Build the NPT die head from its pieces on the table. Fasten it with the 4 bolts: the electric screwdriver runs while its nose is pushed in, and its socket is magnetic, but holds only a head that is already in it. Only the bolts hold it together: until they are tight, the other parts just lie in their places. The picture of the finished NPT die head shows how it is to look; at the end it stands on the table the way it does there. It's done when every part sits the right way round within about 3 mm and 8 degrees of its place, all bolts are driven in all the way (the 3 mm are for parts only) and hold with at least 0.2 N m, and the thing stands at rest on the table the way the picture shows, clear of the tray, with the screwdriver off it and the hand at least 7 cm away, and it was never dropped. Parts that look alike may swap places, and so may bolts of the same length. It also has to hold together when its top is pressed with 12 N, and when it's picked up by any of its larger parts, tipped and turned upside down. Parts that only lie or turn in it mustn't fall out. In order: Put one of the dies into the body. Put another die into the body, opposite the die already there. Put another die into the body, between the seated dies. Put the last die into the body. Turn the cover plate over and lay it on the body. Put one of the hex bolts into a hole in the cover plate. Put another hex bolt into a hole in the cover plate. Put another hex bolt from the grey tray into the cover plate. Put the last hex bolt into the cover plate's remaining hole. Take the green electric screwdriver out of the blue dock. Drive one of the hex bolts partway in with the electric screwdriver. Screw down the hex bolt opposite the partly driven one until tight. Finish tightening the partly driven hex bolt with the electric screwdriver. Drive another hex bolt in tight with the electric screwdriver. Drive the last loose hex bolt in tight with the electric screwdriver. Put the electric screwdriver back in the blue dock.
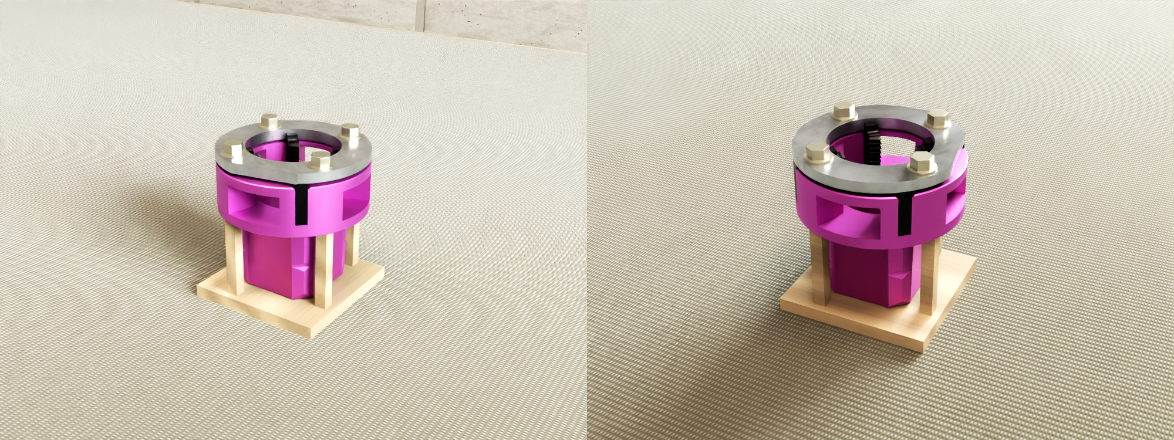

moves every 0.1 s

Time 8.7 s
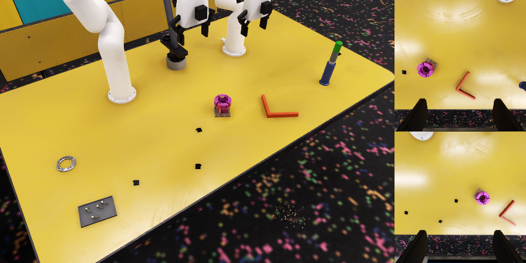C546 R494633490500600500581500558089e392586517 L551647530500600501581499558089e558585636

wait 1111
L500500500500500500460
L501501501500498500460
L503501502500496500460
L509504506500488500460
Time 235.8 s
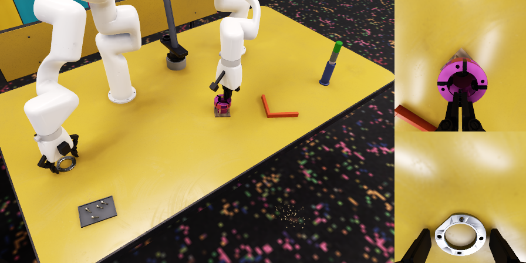C546 R378723425500600500554500584082e415591491 L529704503501600500426500567004e544588592

L500500500500500500504
hold
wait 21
L500500500500500500490
hold
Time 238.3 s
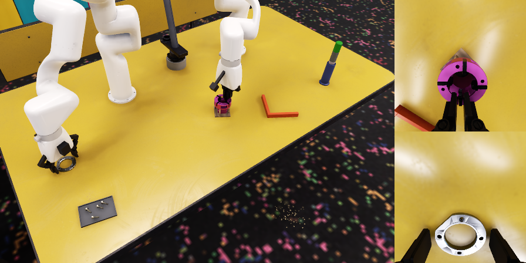C546 R378723425500600500554500584082e415591491 L529704503501600500426500567010e544588592

hold
hold
hold
hold
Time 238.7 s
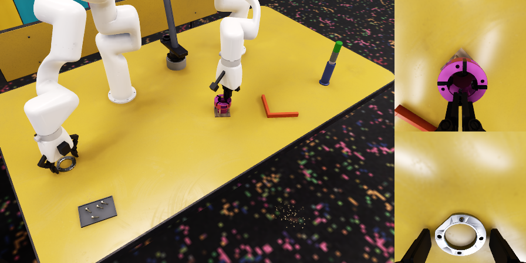C546 R378723425500600500554500584082e415591491 L529704503501600500426500567004e544588592

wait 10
L499500500
hold
hold
hold
hold
hold
hold
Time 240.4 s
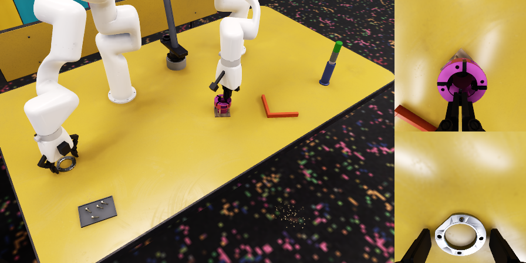C546 R378723425500600500554500584082e415591491 L529704503501600500426501567004e544588592

hold
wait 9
L500500500500500500514
L500500500500500500504
hold
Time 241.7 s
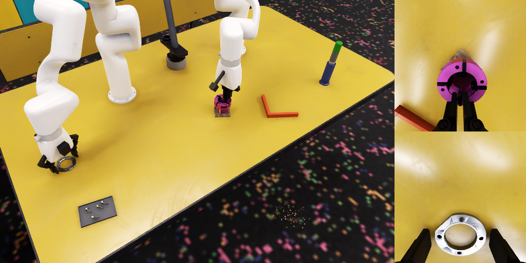C546 R378723425500600500554500584082e415591491 L529704503501600500426501567013e544588592

hold
hold
hold
hold
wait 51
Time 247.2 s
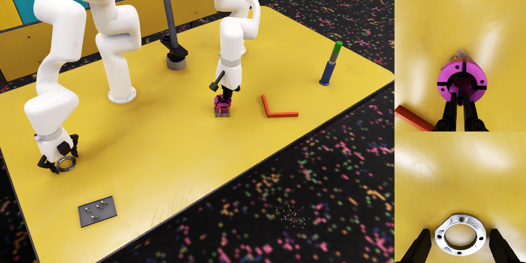C546 R378723425500600500554500584082e415591491 L529704503501600500426501567010e544588592

hold
R500500500500500500460
R500500500500500500460
R500500500500500500460
R500500500500500500460
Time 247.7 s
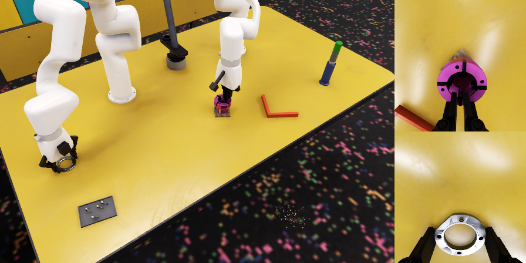C546 R378723425500600500554500584072e415591491 L529704503501600500426501567010e544588592

R500500500500500500490
R500500500500500500490
R500500500500500500490
R500498500 L500497500
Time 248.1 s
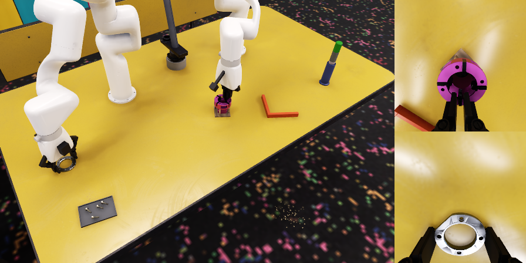C546 R378722425500600500554500584071e415591491 L529704503501600500426501567010e544588592

R500494500 L500493500500500500540
R500484500 L500486499500499501540
R500474500 L500480500499498501540
R506467502501499499500 L500478500497493505540
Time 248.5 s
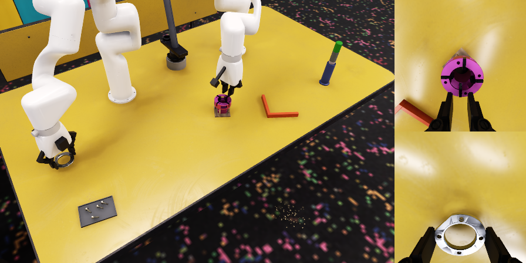C546 R378715425500600500554500584071e414589496 L529698503499600499425501566027e544587595

R513466506503497497500 L499482499494487510540
R525471512504494494500 L501485500492478517540
R534478517506492491500 L500482500491472523540
R544484522507490488500 L501479500491468529535
